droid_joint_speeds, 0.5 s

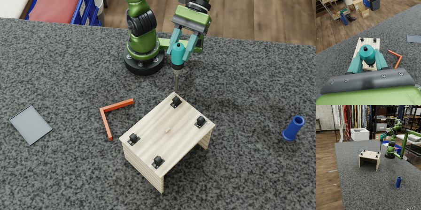R joints -40 -19 18 114 -75 89 -119, 275 157 383, 76 -28 -59, -35 -94 -1, 37. Camera 894 192 1108, -52 -8 -85, -13 99 -1

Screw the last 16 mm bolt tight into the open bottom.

[-0.01, 0.01, 0.00, 0.13, 0.01, -0.10, 0.16, 0.71]
